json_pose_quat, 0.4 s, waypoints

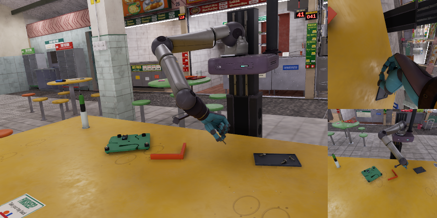R 393 79 52, 4 59 -81, -99 -7 -10, 0, tips 17 35 106, 19 56 108, 6 44 70, -10 40 63, -21 39 57. Base. Camera 1306 466 421, -79 -58 -22, -57 81 -8
{"arm": {"position": [0.393, 0.079, 0.052], "rotation": [0.243, -0.705, 0.638, 0.192], "gripper": 0.000, "thumb": [0.017, 0.035, 0.106], "index": [0.019, 0.056, 0.108], "middle": [0.006, 0.044, 0.070], "ring": [-0.010, 0.040, 0.063], "little": [-0.021, 0.039, 0.057]}, "base": [0.000, 0.000, 0.000]}

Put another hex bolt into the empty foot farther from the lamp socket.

{"arm": {"position": [0.409, -0.069, 0.058], "rotation": [0.211, -0.604, 0.769, 0.010], "thumb": [0.017, 0.036, 0.105], "index": [0.018, 0.055, 0.107]}}
